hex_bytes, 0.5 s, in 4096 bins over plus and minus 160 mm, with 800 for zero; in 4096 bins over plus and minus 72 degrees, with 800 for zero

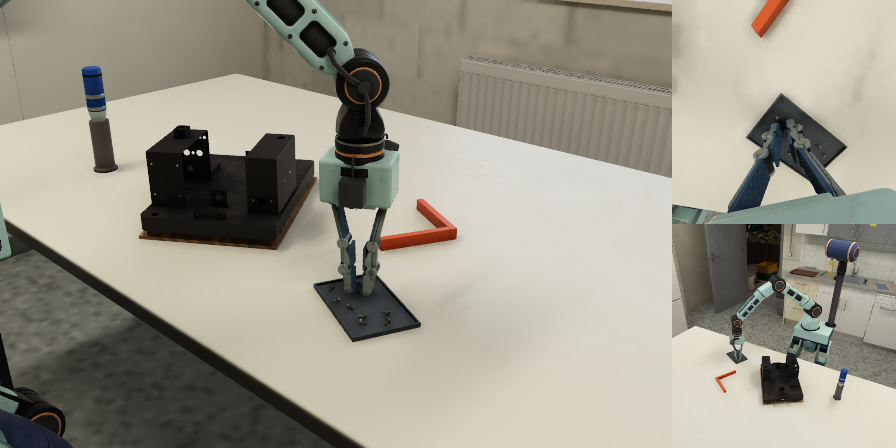R 31 490 874, 1 100 0, 97 -1 -26, 12. Base. Camera 514, 0 42 91, 100 0 0

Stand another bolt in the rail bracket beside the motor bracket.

80180582B800800800F5A800800800
